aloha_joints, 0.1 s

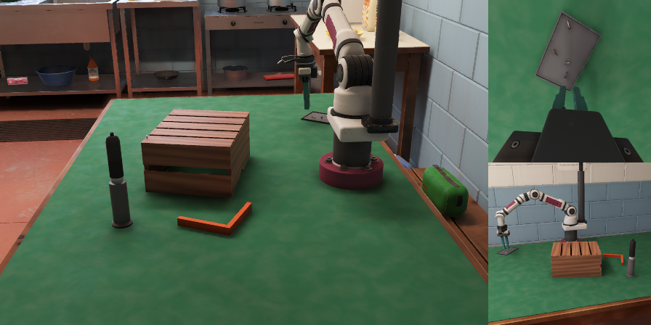R joints 83 56 68 -23 67 93, 47 -504 815, -7 3 -100, 21 98 2, 15. Camera 329 1348 1376, -3 -92 -39, -100 4 -2
[1.450, 0.986, 1.185, -0.397, 1.177, 1.622, 0.19]

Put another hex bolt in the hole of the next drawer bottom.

[1.467, 1.064, 1.076, -0.439, 1.244, 1.819, 0.19]
